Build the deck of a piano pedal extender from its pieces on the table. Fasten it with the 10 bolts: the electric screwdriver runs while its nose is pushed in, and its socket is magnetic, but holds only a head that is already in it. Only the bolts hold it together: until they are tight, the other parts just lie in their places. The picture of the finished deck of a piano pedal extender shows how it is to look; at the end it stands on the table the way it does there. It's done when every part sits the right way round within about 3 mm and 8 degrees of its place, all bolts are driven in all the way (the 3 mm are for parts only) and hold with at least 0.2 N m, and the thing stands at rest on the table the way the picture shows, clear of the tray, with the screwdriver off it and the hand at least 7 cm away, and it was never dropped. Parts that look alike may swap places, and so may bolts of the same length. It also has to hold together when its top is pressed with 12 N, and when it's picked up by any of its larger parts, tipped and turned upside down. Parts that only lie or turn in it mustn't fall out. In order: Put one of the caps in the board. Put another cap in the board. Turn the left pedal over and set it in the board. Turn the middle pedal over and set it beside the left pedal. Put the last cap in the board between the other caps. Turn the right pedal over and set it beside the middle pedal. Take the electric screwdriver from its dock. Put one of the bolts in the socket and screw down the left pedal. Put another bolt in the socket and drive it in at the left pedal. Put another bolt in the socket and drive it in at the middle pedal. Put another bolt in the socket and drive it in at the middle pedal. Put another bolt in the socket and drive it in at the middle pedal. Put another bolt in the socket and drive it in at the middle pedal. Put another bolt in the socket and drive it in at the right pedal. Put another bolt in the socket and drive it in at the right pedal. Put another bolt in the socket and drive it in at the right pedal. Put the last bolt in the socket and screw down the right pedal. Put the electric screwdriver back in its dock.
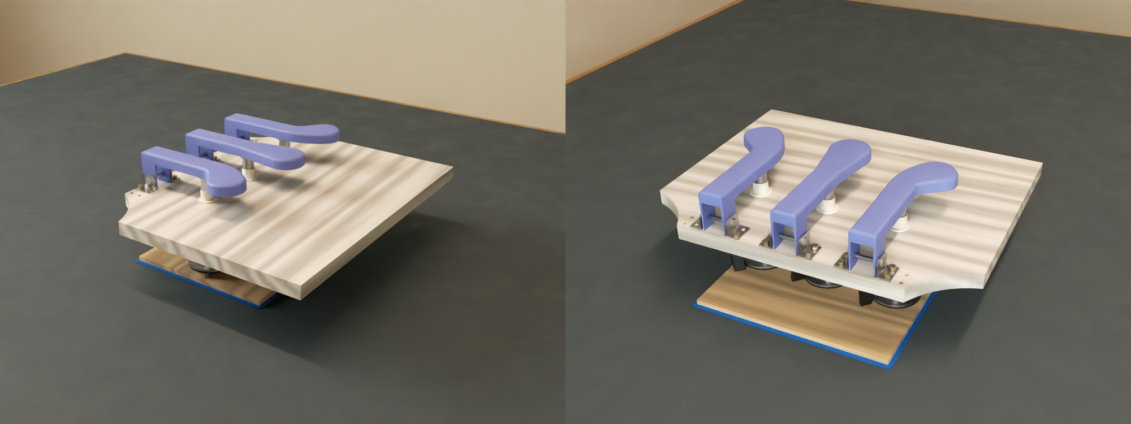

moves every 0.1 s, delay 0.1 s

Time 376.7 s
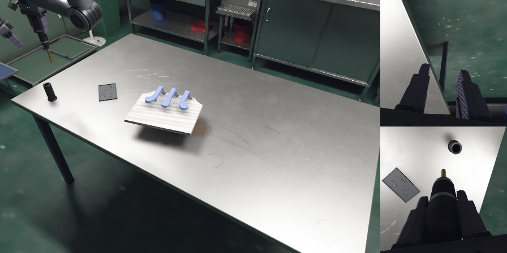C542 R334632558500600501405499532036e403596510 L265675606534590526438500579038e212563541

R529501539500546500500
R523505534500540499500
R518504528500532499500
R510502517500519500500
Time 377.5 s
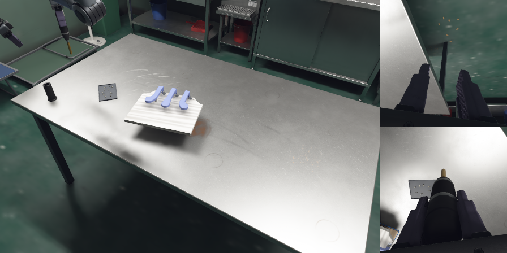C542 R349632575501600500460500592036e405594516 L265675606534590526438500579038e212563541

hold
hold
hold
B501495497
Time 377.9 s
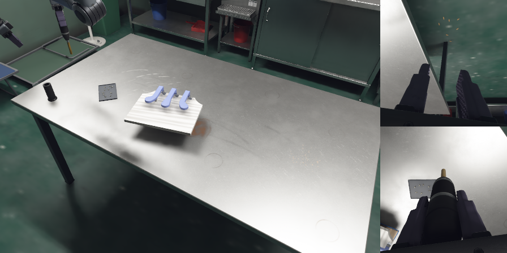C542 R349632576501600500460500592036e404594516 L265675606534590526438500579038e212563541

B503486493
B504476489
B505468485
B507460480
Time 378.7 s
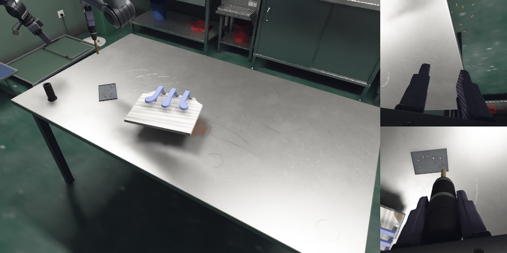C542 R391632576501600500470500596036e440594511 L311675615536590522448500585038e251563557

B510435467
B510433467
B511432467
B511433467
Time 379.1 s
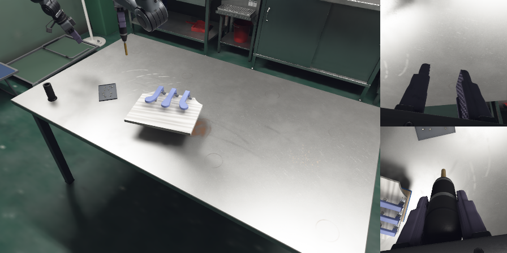C542 R430632572501600500480500598036e472594503 L354675620538590519456500590038e288563567

B510436468
B510440470
B509444473
B508450475
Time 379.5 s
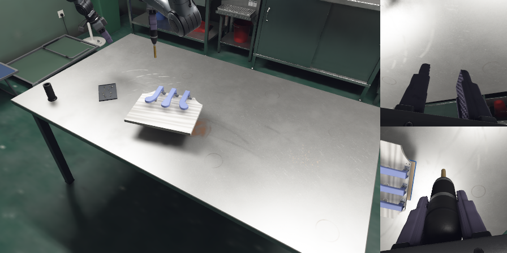C542 R465632566501600500490500599036e500594493 L394675620540590515465500594038e323563574

B507456478
B506464482
B505472487
B504481491
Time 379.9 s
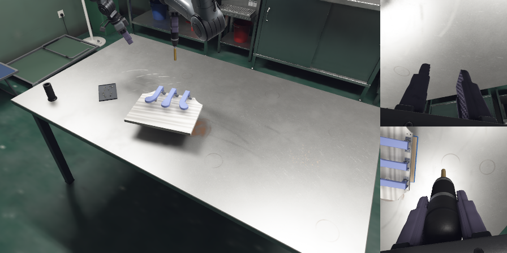C542 R486632560501600500495500600036e516594485 L418675618541590513470500596038e345563576

B502490495
hold
hold
hold
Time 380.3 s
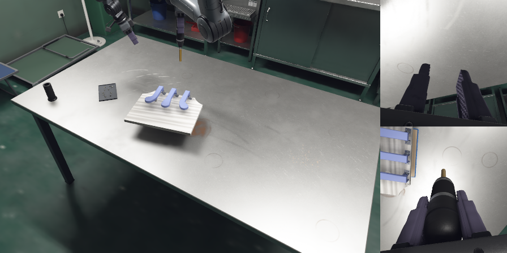C542 R489632559501600500496500600036e519594484 L421675618541591512471500596038e348563576

hold
hold
hold
hold
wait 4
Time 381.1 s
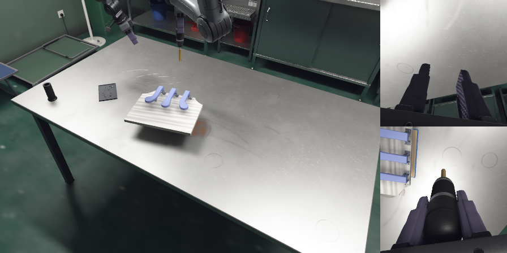C542 R489632559501600500496500600036e519594484 L421675618541590512471500596038e348563576

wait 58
L500500500500500500540
L496502490497494501540
L490505476493487502540
L484508463490481503540
L482509457489476504540
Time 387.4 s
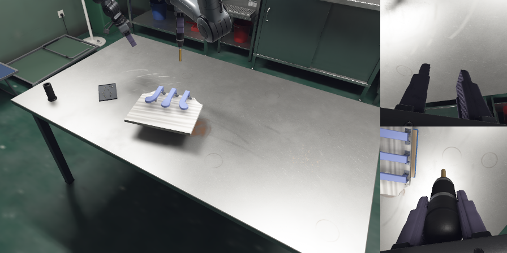C542 R489632559501600500496500600036e519594484 L419677610537592511459506591043e346564574

L481509455489474505540
L481508455490475505529
L480507456491475505500e485501485
L480508456491474505500
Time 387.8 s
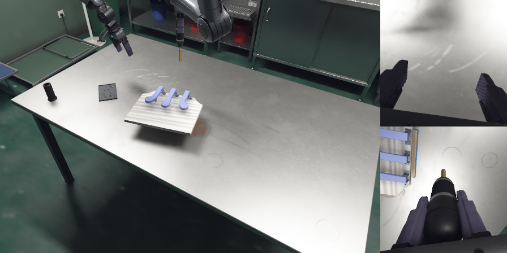C542 R489632559501600500496500600036e519594484 L410680588525597508424514563094e336566565

L481508456492473505500
L481509455492474505500
L480509455493474506500
L480508456494473506500e491504483
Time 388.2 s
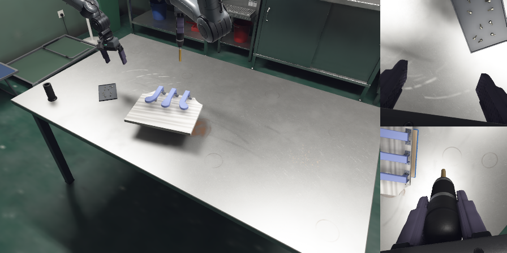C542 R489632559501600500496500600036e519594484 L402683571516599505406513530094e333567559

L480508455495473506500
L479508455496474507500
L482507460497477506500
L486506469498481505500
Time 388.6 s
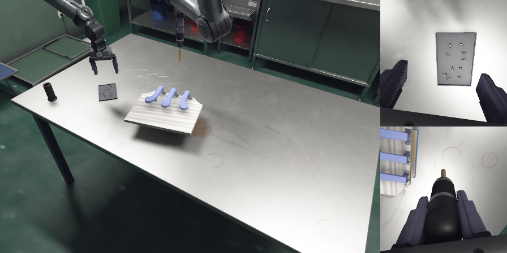C542 R489632559501600500496500600036e519594484 L393687550503600502401503486094e328570548

L492503482499488503500
L497501493499495501500
hold
hold
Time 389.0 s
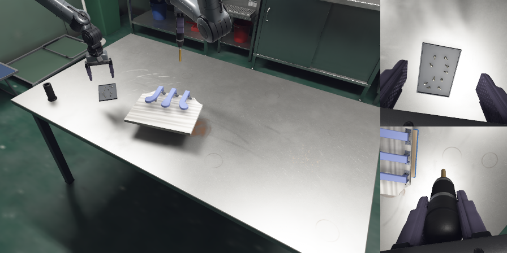C542 R489632559501600500496500600036e519594484 L391688545500600501403500475094e327570546

L501500500
hold
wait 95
L500501501500500500460
L499508508499501500460e505502506
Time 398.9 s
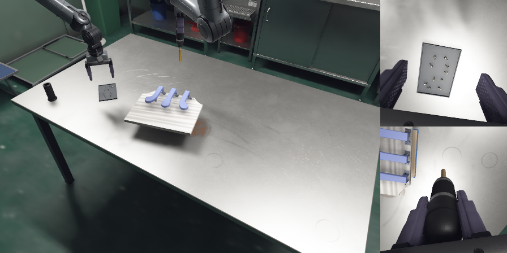C542 R489632559501600500496500600036e519594484 L391688545500600500403500475094e327570546

L498516516498502500460
L497522524498502499500
L496526527497502499500
L497528528497501499460
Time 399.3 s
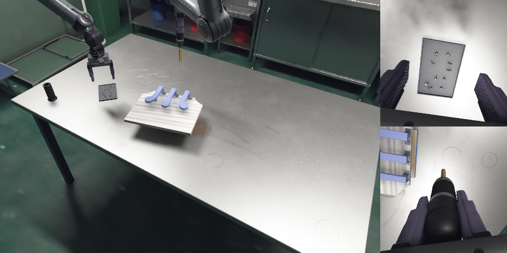C542 R489632559501600500496500600036e519594484 L390696553501600498403500477075e333574549

L498528527498501499460
L498528520498502500500
L498527513
L499524506
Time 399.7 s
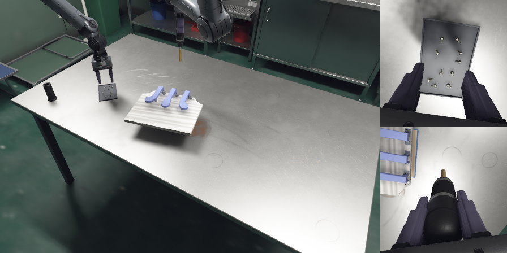C542 R489632559501600500496500600036e519594484 L389709563502600494402500480038e344581551

L499520502500500500500
L500512500
L500504500
hold
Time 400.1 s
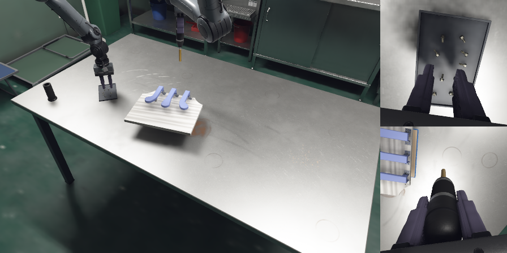C542 R489632559501600500496500600036e519594484 L389716564502600493402500480028e349584550

L499500500
hold
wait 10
L500503500500500500480
L501508500500499500500
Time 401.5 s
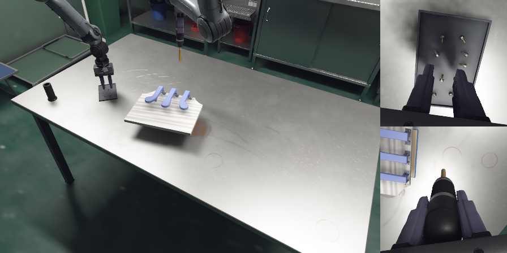C542 R489632559501600500496500600036e519594484 L389716564502600494402500480028e349584550

L501511500
L501510501
L500508501
L500505501
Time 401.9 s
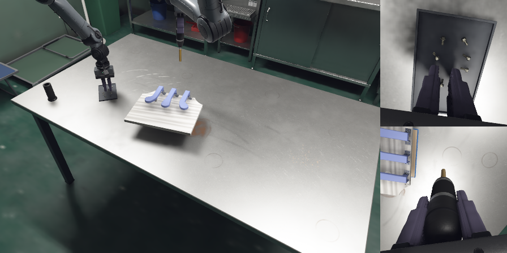C542 R489632559501600500496500600036e519594484 L389720564502600493402500479006e354586549

L500502500
L501501500
L500502500
hold
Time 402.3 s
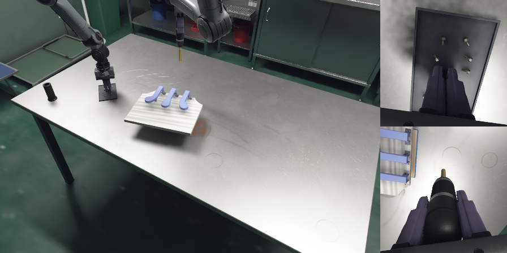C542 R489632559501600500496500600036e519594484 L389721564502600494402500479006e355587549

L500501500
L500501500
L500501500
L500502500
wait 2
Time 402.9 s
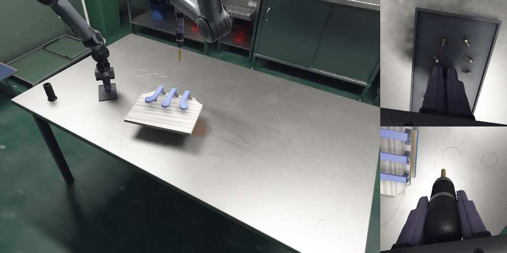C542 R489632559501600500496500600036e519594484 L389722564502600494402500479006e355587549

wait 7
L500501500
hold
hold
L500501500500500500493
hold
hold
hold
L500501500
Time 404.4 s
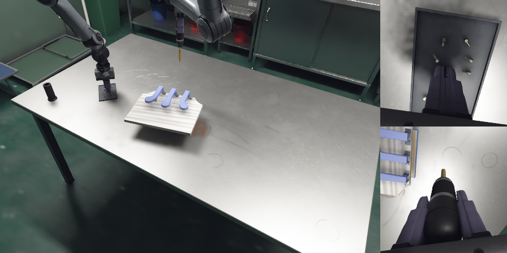C542 R489632559501600500496500600036e519594484 L389722564502600494402500479001e355587549

hold
hold
hold
hold
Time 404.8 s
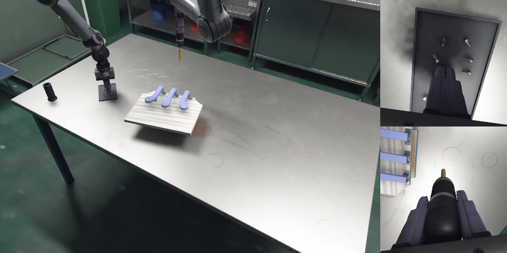C542 R489632559501600500496500600036e519594484 L389722564502600494402500479001e355587549

hold
hold
hold
hold
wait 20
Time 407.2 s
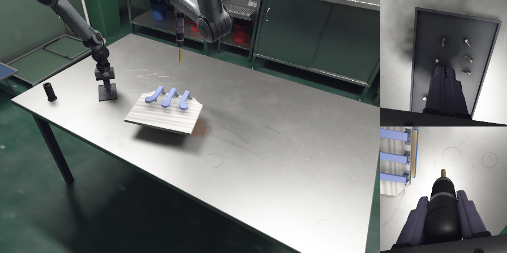C542 R489632559501600500496500600036e519594484 L389722564502600494402500479001e355587549

hold
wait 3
Le502499504
L501490500
L502476500500501499500
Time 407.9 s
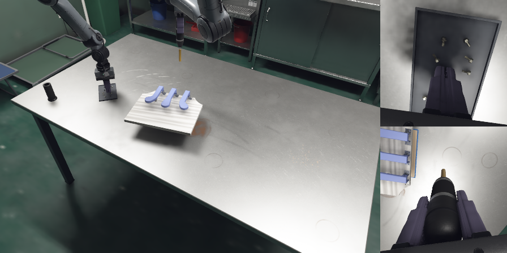C542 R489632559501600500496500600036e519594484 L389721564502600494402500479001e355587549

L510469499502507494500
L525469499505515487500
L540474496508522481500
L547479494511525478500
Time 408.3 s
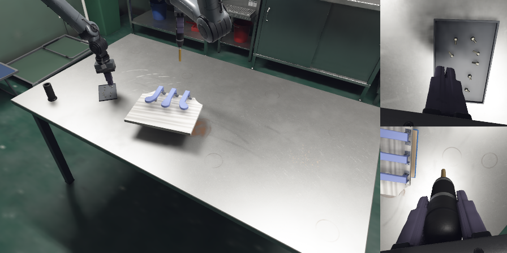C542 R489632559501600500496500600036e519594484 L399707563518598499402518500001e341579551

L549481494514526478500
L549481495517527478500e498498500
L549481496520526479500
L549480497523524479500
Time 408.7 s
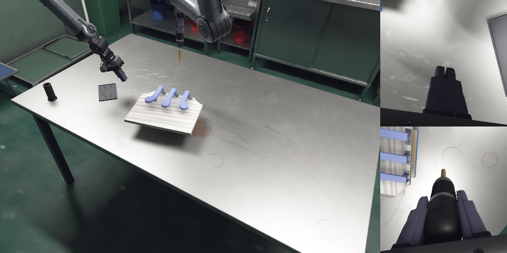C542 R489632559501600500496500600036e519594484 L419699560550586508420542544001e340578550

L548480495525522480500
L548479494526521481500
L548478495528519482500e519514494
L547478495530517482500
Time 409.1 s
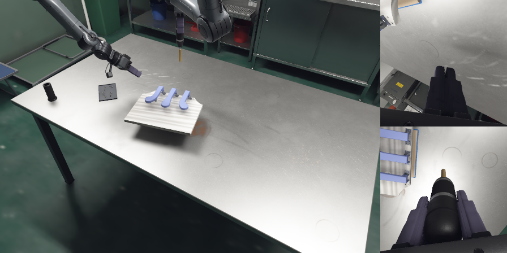C542 R489632559501600500496500600036e519594484 L437692558573566516449538577001e343581548

L546478496531515483500
L545480495530512484500
L541487498523508488500
L536496502514504493500
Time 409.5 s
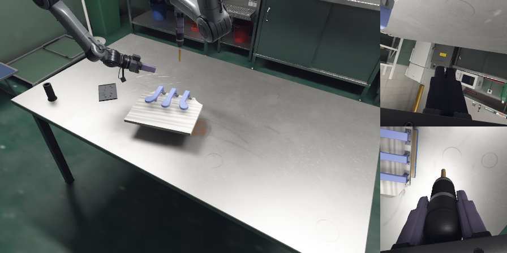C542 R489632559501600500496500600036e519594484 L456684556590537522473508596001e355589543

L529502506507501497500
L524506506
L515506504
L507502502
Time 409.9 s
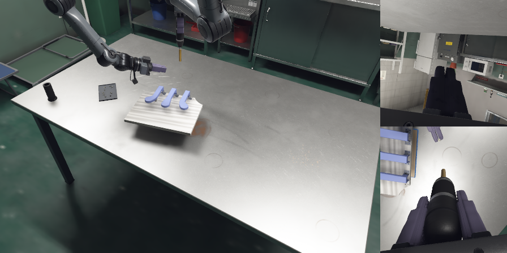C542 R489632559501600500496500600036e519594484 L469685558592531524475500597001e370594539

hold
hold
hold
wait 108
R499499498500499500500
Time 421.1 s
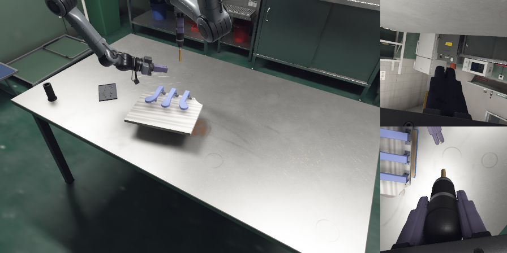C542 R489632559501600500496500600036e519594484 L469685558592531524475500597001e370594539

R494501489500493500500
R489502477500486500500
R490502465500476500500
R495502457500469500500
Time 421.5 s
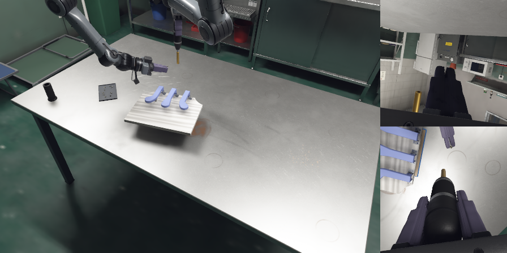C542 R486633550501600501474500597036e521595476 L469685558592531524475500597001e370594539

R497502454500466500500
R497501454500465500500
R496501454499465500500e516491462
R496501454499465500500
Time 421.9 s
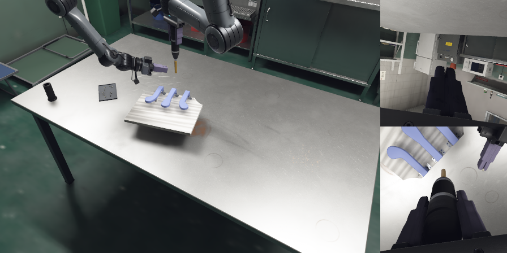C542 R484634533501600501434500575036e525593462 L469685558592531524475500597001e370594539

R496501455500465500500
R496502455500465500500
R495502457499462500500e519481471
R494502461499459500500
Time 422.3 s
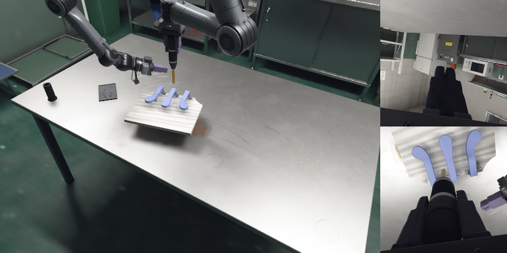C542 R482635512500600501402500522036e535584443 L469685558592531524475500597001e370594539

R494501471500457501500
R494501483500456501500
R494501502500456500500
R494501520500457500500e483514509
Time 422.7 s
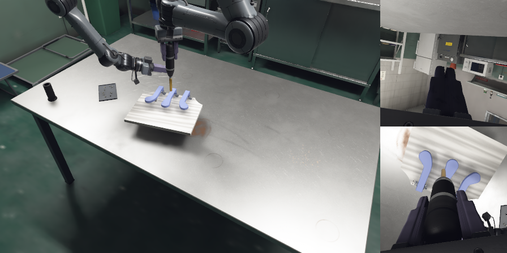C542 R478636505499600501410500456036e536581437 L469685558592531524475500597001e370594539

R493500535500463500500
R494499544500470500500
R495498547501475500500
R496498547501477500500
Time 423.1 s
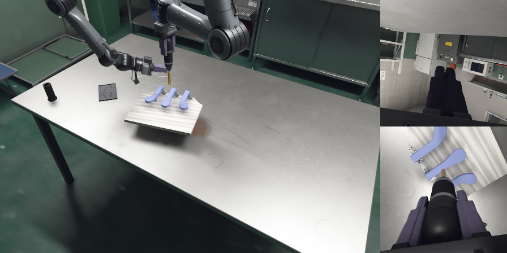C542 R475637522498600500441499419036e523591446 L469685558592531524475500597001e370594539

R496498547501478499500
R496498546500478500500
R496498546500478500500
R496499544501479500500
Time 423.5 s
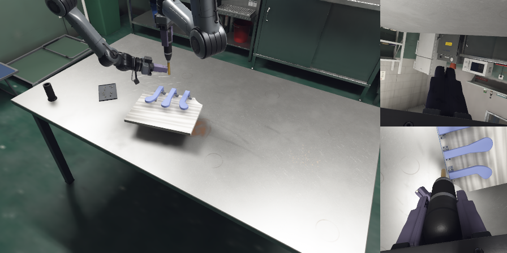C542 R472636543499600499472499404036e509597461 L469685558592531524475500597001e370594539

R497499538501482500500
R498499529500487500500
R499499515500493500500
R500498504
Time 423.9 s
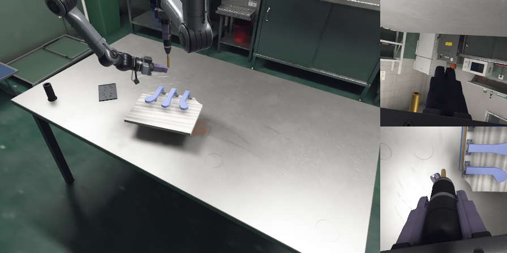C542 R471637555499600500492499400036e502598471 L469685559592531524475500597001e370594539

hold
R500499500
hold
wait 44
R499499502501497500500
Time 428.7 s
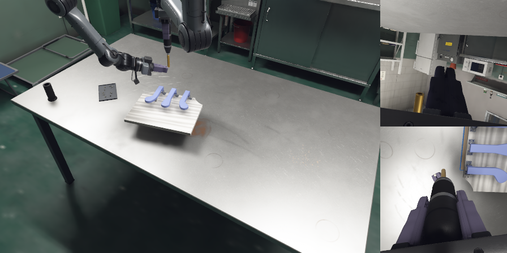C542 R471637555499600500492500400036e502598471 L469685558592531524475500597001e370594539

R497500509501486500500
R495502515500478500500
R495503515500480500500
R496503510500487500500
